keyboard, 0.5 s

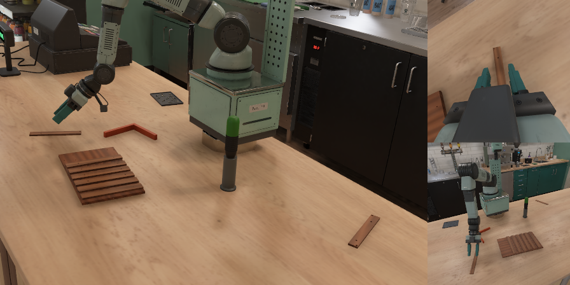R -494 670 1630, -70 70 -13, -19 0 98, 42. Camera 736, 2 41 91, 100 -6 0

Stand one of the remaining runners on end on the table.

> a11 f31 s4
